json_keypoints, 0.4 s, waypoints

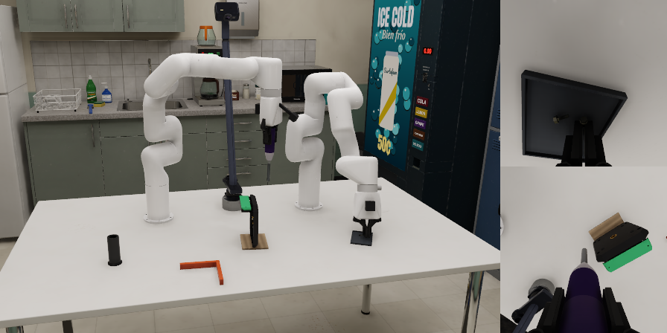R 307 80 386, 0 0 -100, 75 -66 0, 35. L 429 433 31, 25 -6 -97, 22 98 0, 2. Camera 1999 -380 785, -94 21 -28, 22 98 0
{"right": {"points": [307.5, 80.2, 506.5, 286.4, 97.9, 386.5, 327.9, 61.5, 386.5]}, "left": {"points": [398.3, 440.3, 146.6, 431.0, 443.9, 30.6, 426.1, 422.6, 30.7]}}

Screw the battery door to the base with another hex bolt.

{"right": {"points": [313.8, 99.7, 499.7, 305.7, 105.9, 379.7, 321.1, 92.6, 379.7]}, "left": {"points": [396.8, 436.5, 172.9, 428.8, 436.7, 56.8, 422.4, 417.5, 56.7]}}
